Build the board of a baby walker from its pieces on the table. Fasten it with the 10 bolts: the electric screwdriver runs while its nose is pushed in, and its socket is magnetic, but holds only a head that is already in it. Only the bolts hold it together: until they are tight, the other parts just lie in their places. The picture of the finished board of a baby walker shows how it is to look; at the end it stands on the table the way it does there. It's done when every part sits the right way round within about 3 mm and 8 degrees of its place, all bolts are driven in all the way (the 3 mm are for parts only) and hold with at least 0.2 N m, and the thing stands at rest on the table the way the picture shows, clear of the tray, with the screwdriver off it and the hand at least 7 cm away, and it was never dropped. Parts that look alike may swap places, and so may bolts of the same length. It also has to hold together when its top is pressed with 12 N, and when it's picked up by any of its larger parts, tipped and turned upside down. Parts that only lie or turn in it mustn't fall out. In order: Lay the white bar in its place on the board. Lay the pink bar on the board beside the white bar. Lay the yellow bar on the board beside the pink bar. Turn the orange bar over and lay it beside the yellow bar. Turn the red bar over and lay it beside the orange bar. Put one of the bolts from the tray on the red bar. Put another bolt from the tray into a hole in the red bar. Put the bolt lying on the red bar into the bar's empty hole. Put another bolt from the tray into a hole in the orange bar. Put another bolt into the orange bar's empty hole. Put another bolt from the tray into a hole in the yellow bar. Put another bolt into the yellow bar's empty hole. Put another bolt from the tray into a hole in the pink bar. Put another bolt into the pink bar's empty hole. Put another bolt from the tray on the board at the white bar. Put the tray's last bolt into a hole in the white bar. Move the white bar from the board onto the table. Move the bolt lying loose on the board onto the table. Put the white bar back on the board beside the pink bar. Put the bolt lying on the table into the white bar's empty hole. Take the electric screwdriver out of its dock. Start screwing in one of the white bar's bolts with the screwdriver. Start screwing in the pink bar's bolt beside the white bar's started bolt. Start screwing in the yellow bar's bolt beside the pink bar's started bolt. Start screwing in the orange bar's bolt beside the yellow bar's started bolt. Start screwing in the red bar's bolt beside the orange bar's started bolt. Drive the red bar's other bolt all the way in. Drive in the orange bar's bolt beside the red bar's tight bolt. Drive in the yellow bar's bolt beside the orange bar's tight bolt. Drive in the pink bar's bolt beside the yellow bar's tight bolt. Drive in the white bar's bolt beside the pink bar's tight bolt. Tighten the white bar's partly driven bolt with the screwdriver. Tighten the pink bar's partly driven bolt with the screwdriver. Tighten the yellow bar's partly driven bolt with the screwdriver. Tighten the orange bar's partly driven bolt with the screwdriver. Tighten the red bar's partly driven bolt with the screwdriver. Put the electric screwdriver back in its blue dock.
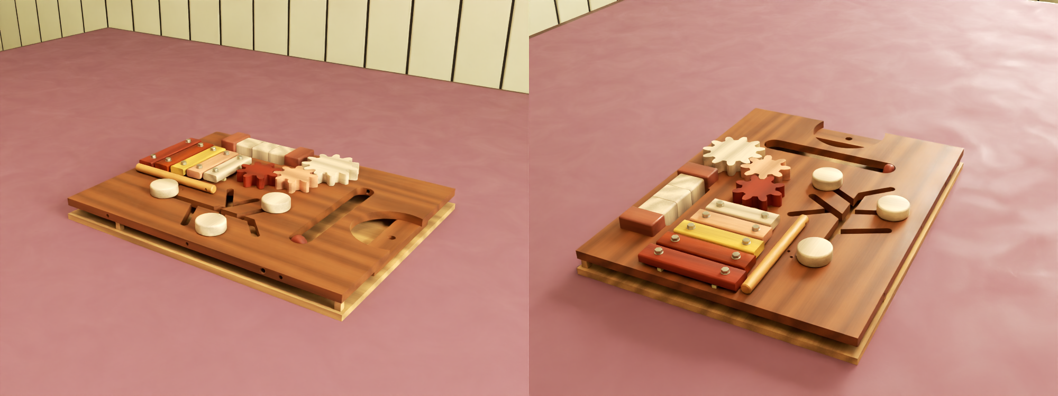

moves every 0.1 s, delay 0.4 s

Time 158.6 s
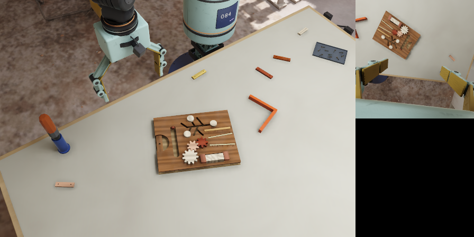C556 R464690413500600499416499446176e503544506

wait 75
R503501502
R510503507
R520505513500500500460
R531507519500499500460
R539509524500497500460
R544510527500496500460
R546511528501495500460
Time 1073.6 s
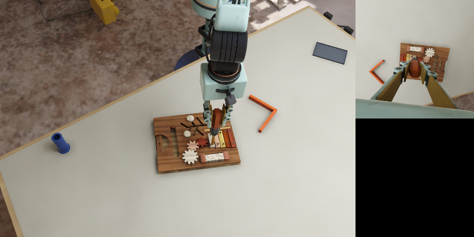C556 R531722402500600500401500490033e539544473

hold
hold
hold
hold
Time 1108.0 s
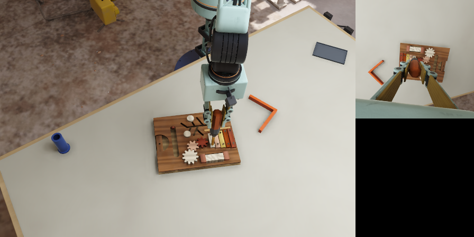C556 R531723402499600500401499490033e539545473

hold
hold
hold
hold
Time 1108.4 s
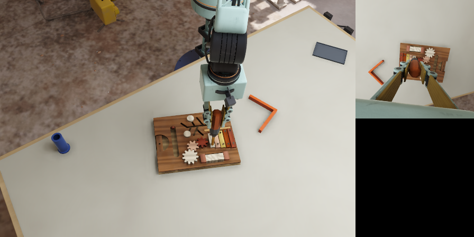C556 R531723402500600500401499490033e539545473

hold
R500502500
hold
R500499500
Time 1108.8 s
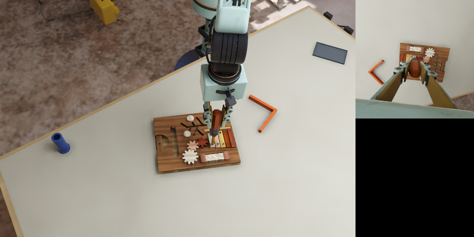C556 R531723402499600500401499490033e539545473

hold
hold
R501501500500500499500
hold
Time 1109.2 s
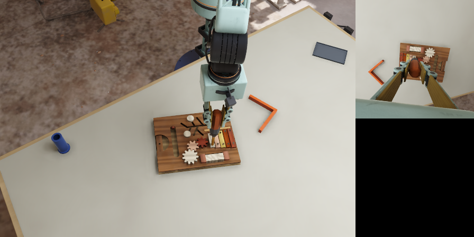C556 R531723402499600500401499490033e539545473

hold
R500500501
hold
R500500500
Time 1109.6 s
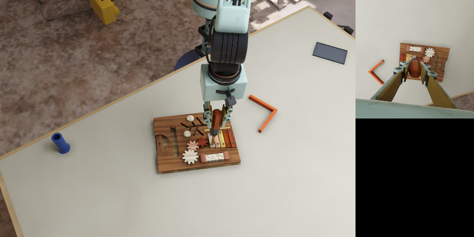C556 R531723402499600500401499490033e539545473

R500499500
hold
hold
hold
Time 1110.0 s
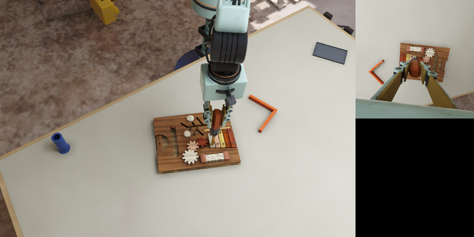C556 R531723402500600500401500490033e539544473

hold
hold
hold
hold
